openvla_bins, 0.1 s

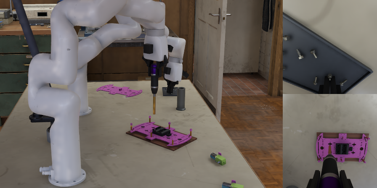R 56 -97 1760, -1 96 29, 75 20 -63, 31. L 159 -29 2332, -16 97 19, 56 25 -79, 2. Camera 709, 0 -95 -30

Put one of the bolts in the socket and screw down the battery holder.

130 127 129 128 131 129 54 128 124 126 128 128 128 0
